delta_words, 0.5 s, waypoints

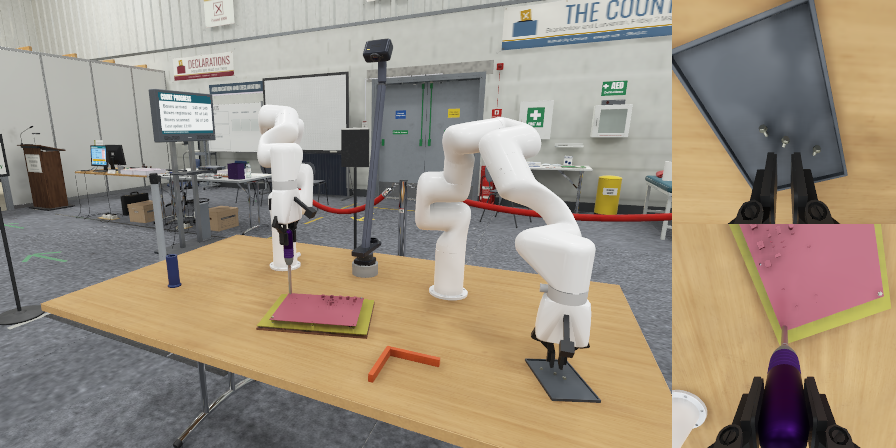R -156 325 1227, 2 100 0, -52 1 -86, 31. L 494 504 817, 3 99 10, -92 -1 39, 11. Camera 547, 0 23 97, 100 1 0

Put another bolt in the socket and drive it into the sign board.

R right 0 tipaway 0 close 31 L right 0
